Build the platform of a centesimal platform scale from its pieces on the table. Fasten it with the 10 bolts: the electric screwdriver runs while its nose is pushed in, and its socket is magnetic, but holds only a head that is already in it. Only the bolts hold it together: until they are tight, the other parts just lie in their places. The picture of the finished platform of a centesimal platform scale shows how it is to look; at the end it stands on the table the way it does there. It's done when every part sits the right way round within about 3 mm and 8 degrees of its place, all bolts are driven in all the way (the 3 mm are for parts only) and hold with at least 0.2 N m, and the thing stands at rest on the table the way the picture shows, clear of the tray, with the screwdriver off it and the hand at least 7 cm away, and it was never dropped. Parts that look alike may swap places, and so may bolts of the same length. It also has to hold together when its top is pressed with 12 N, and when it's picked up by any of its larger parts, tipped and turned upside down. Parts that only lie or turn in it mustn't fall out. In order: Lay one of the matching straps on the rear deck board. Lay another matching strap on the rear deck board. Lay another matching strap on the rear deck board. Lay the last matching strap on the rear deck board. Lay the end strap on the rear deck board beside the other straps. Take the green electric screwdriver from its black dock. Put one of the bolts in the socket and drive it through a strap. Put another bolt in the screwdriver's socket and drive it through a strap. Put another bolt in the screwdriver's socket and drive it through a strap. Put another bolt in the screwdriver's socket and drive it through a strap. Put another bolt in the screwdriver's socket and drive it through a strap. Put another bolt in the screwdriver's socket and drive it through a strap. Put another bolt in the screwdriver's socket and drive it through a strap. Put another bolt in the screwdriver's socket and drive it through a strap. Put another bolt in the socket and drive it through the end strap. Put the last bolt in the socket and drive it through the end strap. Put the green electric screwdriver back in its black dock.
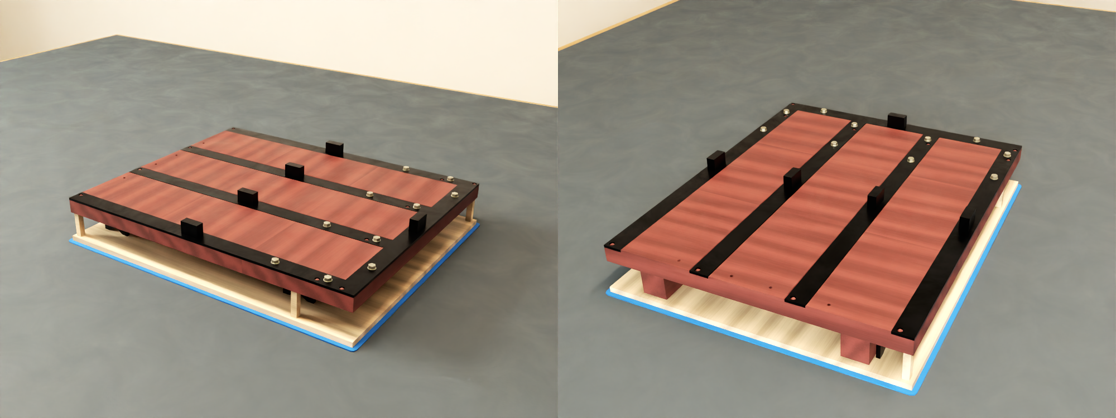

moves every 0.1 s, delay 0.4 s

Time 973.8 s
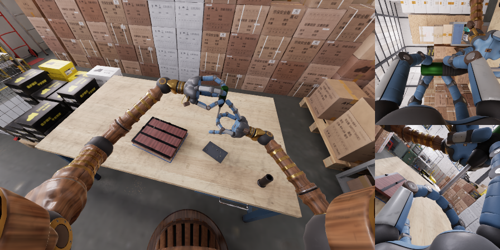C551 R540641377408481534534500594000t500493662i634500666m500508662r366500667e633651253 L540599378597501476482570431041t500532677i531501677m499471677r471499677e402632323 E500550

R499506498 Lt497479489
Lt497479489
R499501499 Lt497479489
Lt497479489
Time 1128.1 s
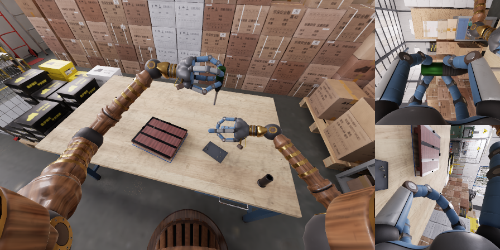C551 R541658373410530532504433574000t500493662i635500667m500508662r365500667e640644253 L532577380598501483487570430041t500532677i531501677m499471677r471499677e394621327 E500550

R497491501490502514500 Lt497480489
R498491501490501514500 Lt497480489
R497491501489500514500e490508503 Lt497480490
R497491502489500514500 Lt497480490
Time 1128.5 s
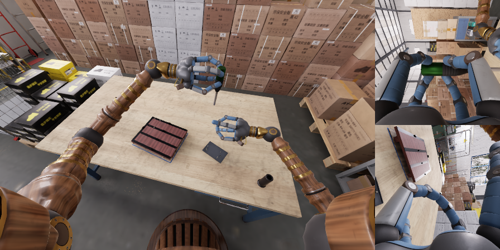C551 R541654374407516533521449583000t500493662i635500667m500508662r365500667e635649251 L532578380598501483487570430041t500532677i531501677m499471677r471499677e394621327 E500550

R497492502490500514500 Lt497480489
R497492502491500513500 Lt497480489
R498493502492499511500 Lt497480489
R498495501494499509500 Lt497480489
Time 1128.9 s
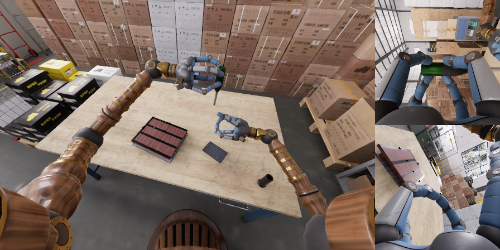C551 R540650376406501533531470590000t500493662i635500667m500508662r365500667e630654251 L532578380598501483487570430041t500532677i531501677m499471677r471499677e394621327 E500550

R498496500495499507500 Lt497480489
R498495500495499506500e497502504 Lt497480489
R499496500497499504500 Lt497480489
Lt497480489
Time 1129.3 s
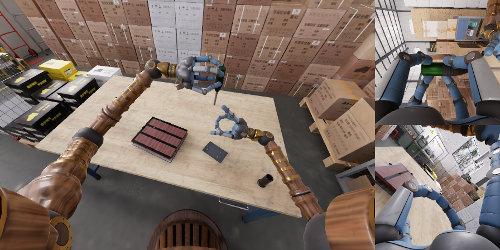C551 R539647377406488533534490593000t500493662i635500667m500508662r365500667e625658251 L533578380598501483487570430041t500532677i531501677m499471677r471499677e394621327 E500550

R499499498500500501500 Lt497480489
Lt497480490
Lt497480490
Lt497480489
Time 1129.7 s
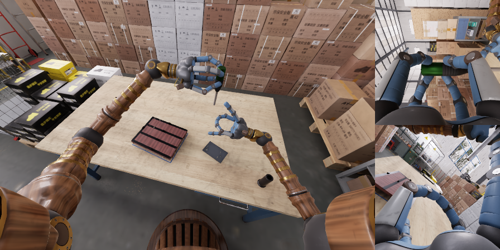C551 R539645378407481533533500594000t500493662i635500667m500508662r365500667e623659252 L532577380598501483487570430041t500532677i531501677m499471677r471499677e394621327 E500550

Lt497480489
Lt497480489
Lt497480489
Lt497480489
Lt497480489
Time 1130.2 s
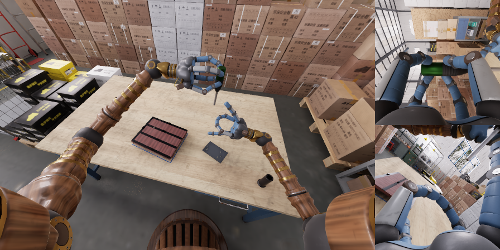C551 R539645377408480533533500594000t500493662i635500667m500508662r365500667e623659251 L532577380598501483487570430041t500532677i531501677m499471677r471499677e394621327 E500550

Lt497480489
Lt497480489
Lt497480490
Lt497480490
Lt497480489
Lt497480489
Lt497480489
Lt497480489
Lt497480489
Lt497480489
Lt497480489
Lt497480489
Lt497480489
Lt497480490
Lt497480490
Lt497480489
Lt497480489
Lt497480489
Lt497480489
Lt497480489
Lt497480489
Lt497480489
Lt497480489
Lt497480490
Lt497480490
Lt497480489
Lt497480489
Lt497480489
Lt497480489
Lt497480489
Lt497480489
Lt497480489
Lt497480489
Lt497480489
Lt497480490
Lt497480490
Lt497480489
Lt497480489
Lt497480489
Lt497480489
Lt497480489
Lt497480489
Lt497480489
Lt497480489
Lt497480490
Lt497480490
Lt497480489
Lt497480489
Lt497480489
Lt497480489
Lt497480489
Lt497480489
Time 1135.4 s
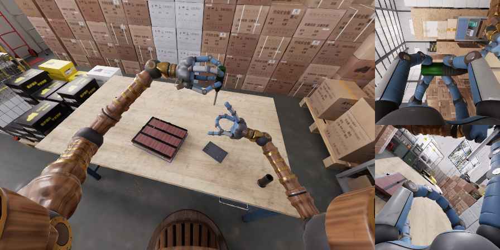C551 R539645377408480533533500594000t500493662i635500667m500508662r365500667e623659251 L532577380598501483487570430041t500532677i531501677m499471677r471499677e394621327 E500550

Lt497480489
Lt497480489
Lt497480489
Lt497480490
Lt497480490
Lt497480489
Lt497480489
Lt497480489
Lt497480489
L500501499500502500500t497480489
Rt500501500 L501504499500505499500t497480489
L502507499500508499500t497480489
L502509500500510500500t497480489
R500499499 L503511499500511500500t497480490
L503511499500512500500t497480490
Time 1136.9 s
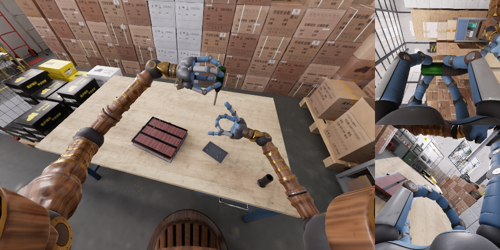C551 R539645377408481533533500594000t500493662i635500667m500508662r365500667e623659252 L533578380598501480485570430041t500532677i531501677m499471677r471499677e395621327 E500550

L503510499500512500500t497480489
L504510500500512500500t497480489e521488514
L504510499500511500500t497480489
L504510499501511500500t497480489
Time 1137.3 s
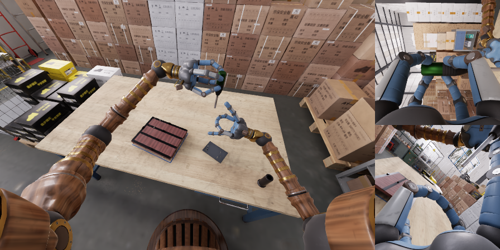C551 R539645377408481533533500594000t500493662i635500667m500508662r365500667e623659251 L534584379593501463473570434041t500532677i531501677m499471677r471499677e404621332 E500550

L504512498501512500500t497480489
L505513498500511500500t497480489
L506515498500509500500t497480489
L507517497500507500500t497480490
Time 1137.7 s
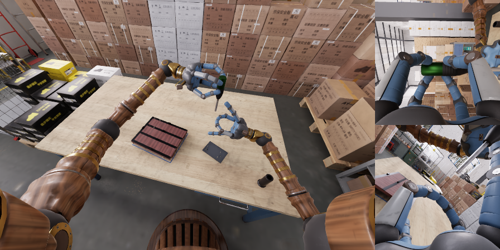C551 R539645377408480533533500594000t500493662i635500667m500508662r365500667e623659251 L536589379585500447462570439041t500532677i531501677m499471677r471499677e413617337 E500550

L506514497500505500500t497480490
L504511497t497480489e509496503
L502505497t497480489
Lt497480489
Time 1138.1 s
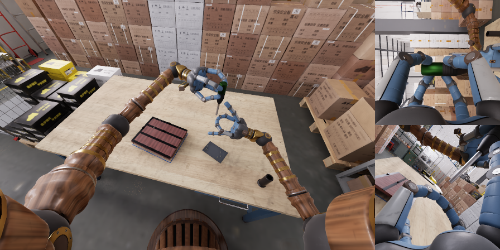C551 R539645377408480533533500594000t500493662i635500667m500508662r365500667e622659251 L538595379577500436454570445041t500532677i531501677m499471677r471499677e421615340 E500550

Lt497480489
L499499499t497480489
Lt497480490
Lt497480490
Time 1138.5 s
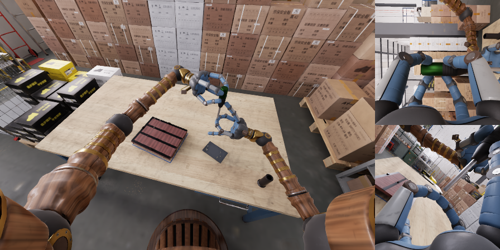C551 R539645377408480533533500594000t500493662i635500667m500508662r365500667e622659251 L540600378575500434453570446041t500532677i531501677m499471677r471499677e425615340 E500550

Lt497480489
Lt497480489
Lt497480489
Lt497480489
Lt497480489
Lt497480489
Lt497480490
Lt497480490
Lt497480489
Lt497480489
Lt497480489
Lt497480489
Lt497480489
Lt497480490
Lt497480490
Lt497480489
Lt497480489
Lt497480489
Lt497480489
Lt497480489
Lt497480490
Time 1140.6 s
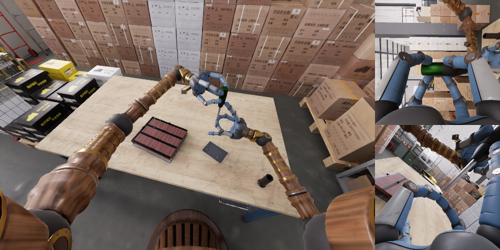C551 R539645377408480533533500594000t500493662i635500667m500508662r365500667e622659251 L540600378575500434453570446041t500532677i531501677m499471677r471499677e425615341 E500550

Lt497480490
Rt500501499 Lt497480489
Lt497480489
Lt497480489
Lt497480489
Lt497480489
Lt497480490
Lt497480490
Lt497480489
Lt497480489
Lt497480489
Lt497480489
Lt497480489
Lt497480490
Lt497480490
Lt497480489
Lt497480489
Lt497480489
Lt497480489
Lt497480489
Lt497480489
Lt497480490
Lt497480490
Lt497480489
Lt497480489
Lt497480489
Lt497480489
Lt497480489
Lt497480490
Lt497480490
Lt497480489
Lt497480489
Lt497480489
Lt497480489
Lt497480489
Lt497480490
Lt497480490
Lt497480489
Lt497480489
Lt497480489
Lt497480489
Lt497480489
Lt497480490
Lt497480490
Lt497480489
Lt497480489
Lt497480489
Lt497480489
Lt497480489
Lt497480490
Lt497480490
Lt497480489
Lt497480489
Lt497480489
Lt497480489
Lt497480489
Lt497480490
Lt497480490
Lt497480489
Lt497480489
Lt497480489
Lt497480489
Lt497480489
Lt497480490
Lt497480490
Lt497480489
Lt497480489
Lt497480489
Lt497480489
Lt497480489
Lt497480490
Lt497480490
Lt497480489
Lt497480489
Lt497480489
Lt497480489
Lt497480489
Lt497480490
Lt497480490
Lt497480489
Lt497480489
Lt497480489
Lt497480489
Lt497480489
Lt497480489
Lt497480490
Lt497480490
Lt497480489
Lt497480489
Lt497480489
Lt497480489
Lt497480489
Lt497480490
Lt497480490
Lt497480489
Lt497480489
Lt497480489
Lt497480489
Lt497480489
Lt497480490
Lt497480490
Lt497480489
Lt497480489
Lt497480489
Lt497480489
Lt497480489
Lt497480490
Lt497480490
Lt497480489
Lt497480489
Lt497480489
Lt497480489
Lt497480489
Lt497480489
Lt497480490
Lt497480490
Lt497480489
Lt497480489
Lt497480489
Lt497480489
Lt497480489
Lt497480490
Lt497480490
Lt497480489
Lt497480489
Lt497480489
Lt497480489
Lt497480489
Lt497480489
Lt497480490
Lt497480490
Lt497480489
Lt497480489
R499497499 Lt497480489
R500495499 Lt497480489
R500494499 Lt497480489
R500494499 Lt497480490
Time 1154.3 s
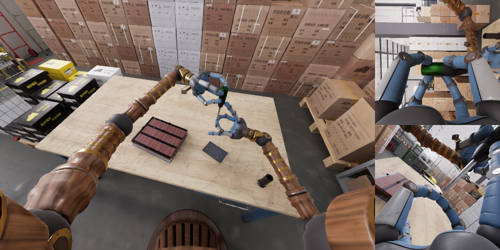C551 R539645377408480533533500594000t500493662i635500667m500508662r365500667e622659251 L540600378575500434453570446041t500532677i531501677m499471677r471499677e425615341 E500550

R499496499 Lt497480490
R499497499 Lt497480489
Lt497480489
R499498499 Lt497480489
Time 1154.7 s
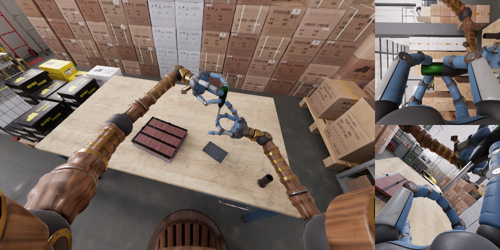C551 R540643377408480533533500594000t500493662i634500667m500508662r365500667e623659251 L540600378575500434453570446041t500532677i531501677m499471677r471499677e425615341 E500550

R499498499 Lt497480489
Lt497480489
Lt497480490
R499498498 Lt497480490
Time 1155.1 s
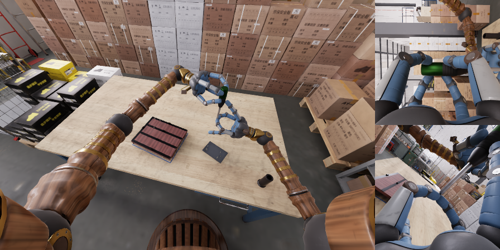C551 R540642377408480533533500594000t500493662i634500667m500508662r365500667e623659252 L540600378575500434453570446041t500532677i531501677m499471677r471499677e425615341 E500550

Lt497480489
R500498499 Lt497480489
R499499500 Lt497480489
R497499500 Lt497480489
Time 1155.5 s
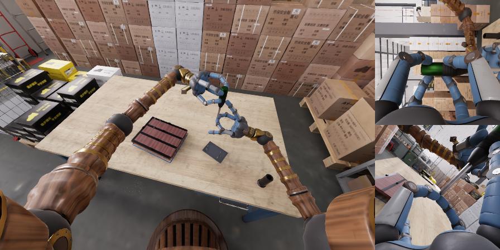C551 R540642377408480533533500594000t500493662i634500667m500508662r365500667e623659251 L540600378575500434453570446041t500532677i531501677m499471677r471499677e425615341 E500550

R498498498 Lt497480490
R500498496 Lt497480490
R501498497e504497502 L499498498500500500500t497480490
R500498500 Lt497480489
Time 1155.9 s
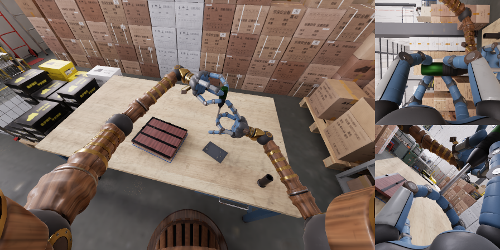C551 R540642378408480533533500594000t500493662i634500667m500508662r365500667e623659252 L540600378575500434453570446041t500532677i531501677m499471677r471499677e425615341 E500550

R499499500 Lt497480489
Lt497480489
R499500498 Lt497480489
R499501498 Lt497480489
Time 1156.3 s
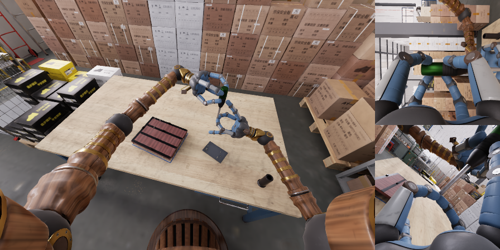C551 R540641377408481533533500594000t500493662i634500667m500508662r365500667e624658251 L540600378575501434452570446041t500532677i531502677m499472677r471499677e425614341 E500550

R499503499 Lt497480489
R499505499 Lt497480489
R499506499 Lt497480489
R499506499t500501500 Lt497480489
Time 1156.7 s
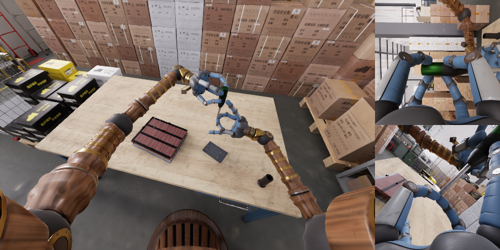C551 R540642377408481533533500594000t500493662i634500667m500508662r365500667e624658251 L540600378575501434453570447041t500532677i531502677m499472677r471499677e425614341 E500550

R499504499 Lt497480489
Lt497480489
Lt497480489
Lt497480489
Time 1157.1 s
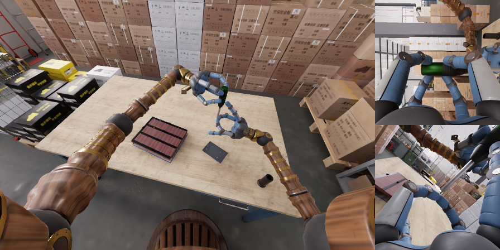C551 R540645377408480533533500594000t500493662i634500667m500508662r365500667e623659251 L540600378575500434453570446041t500532677i531501677m499472677r471499677e425614341 E500550

Lt497480489
Lt497480489
Lt497480489
Lt497480489
Lt497480489
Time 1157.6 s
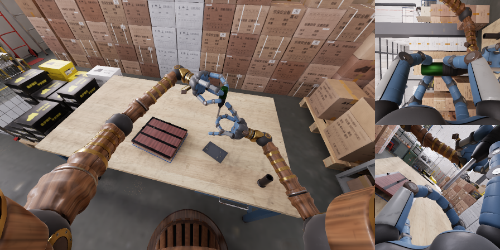C551 R540645377408480533533500594000t500494662i634500667m500508662r365500667e623659251 L540600378575501434452570446041t500532677i531501677m499472677r471499677e425614341 E500550

Lt497480489
Lt497480489
Lt497480489
Lt497480489
Lt497480489
Lt497480489
Lt497480489
Lt497480489
Lt497480489
Lt497480489
Lt497480489
Lt497480489
Lt497480489
Lt497480489
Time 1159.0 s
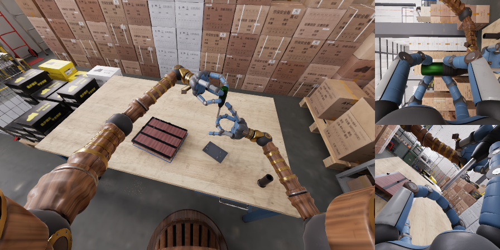C551 R540645377408480533533500594000t500494662i634500667m500508662r365500667e623659251 L540600378575501434452570446041t500532677i531501677m499472677r471499677e425614341 E500550

Lt497480489
Lt497480489
Lt497480489
Lt497480489
Lt497480489
Lt497480489
Lt497480489
Lt497480489
Lt497480489
Lt497480489
Lt497480489
Lt497480489
Lt497480489
Lt497480489
Lt497480489
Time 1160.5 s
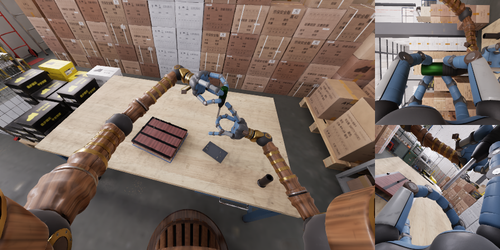C551 R540645377408480533533500594000t500494662i634500667m500508662r365500667e623659251 L540600378575501434452570446041t500532677i531501677m499472677r471499677e425614341 E500550

Lt497480489
Lt497480489
Lt497480489
Lt497480489
Lt497480489
Lt497480489
Lt497480489
Lt497480489
Lt497480489
Lt497480489
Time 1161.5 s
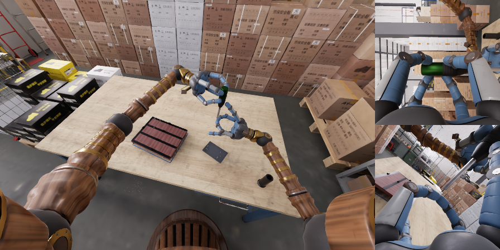C551 R540645377408480533533500594000t500494662i634500667m500508662r365500667e623659251 L540600378575501434452570446041t500532677i531501677m499472677r471499677e425614341 E500550

Lt497480489
Lt497480489
Lt497480489
Lt497480489
Lt497480489
Lt497480489
Lt497480489
Lt497480489
Lt497480489
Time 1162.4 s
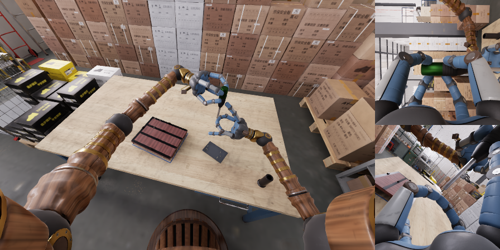C551 R540645377408480533533500594000t500494662i634500667m500508662r365500667e623659251 L540600378575501434452570446041t500532677i531501677m499472677r471499677e425614341 E500550

Lt497480489
Lt497480489
Lt497480489
Lt497480489
Lt497480489
Lt497480489
Lt497480489
Lt497480489
Lt497480489
Lt497480489
Lt497480489
Lt497480489
Lt497480489
Lt497480489
Lt497480489
Lt497480489
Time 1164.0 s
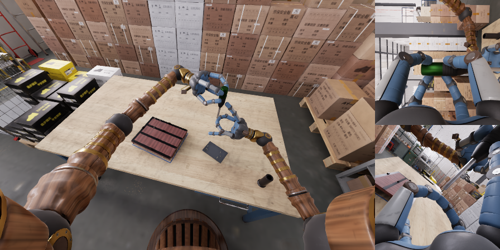C551 R540645377408480533533500594000t500494662i634500667m500508662r365500667e623659251 L540600378575501434452570446041t500532677i531501677m499472677r471499677e425614341 E500550

Lt497480489
Lt497480489
Lt497480489
Lt497480489
Lt497480489
Lt497480489
Lt497480489
Lt497480489
Lt497480489
Lt497480489
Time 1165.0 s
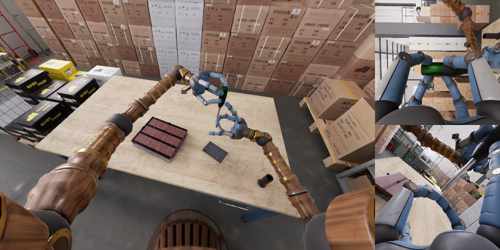C551 R540645377408480533533500594000t500494662i634500667m500508662r365500667e623659251 L540600378575501434452570446041t500532677i531501677m499472677r471499677e425614341 E500550

Lt497480489
Lt497480489
Lt497480489
Lt497480489
Lt497480489
Lt497480489
Lt497480489
Lt497480490
Lt497480490
Lt497480489
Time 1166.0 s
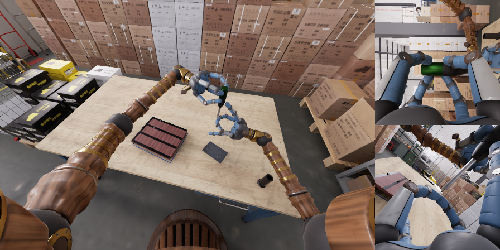C551 R540645377408480533533500594000t500494662i634500667m500508662r365500667e623659251 L540600378575501434452570446041t500532677i531501677m499472677r471499677e425614341 E500550

Lt497480489
Lt497480489
Lt497480489
Lt497480489
Lt497480489
Lt497480489
Lt497480489
Lt497480490
Lt497480490
Lt497480489
Lt497480489
Lt497479489
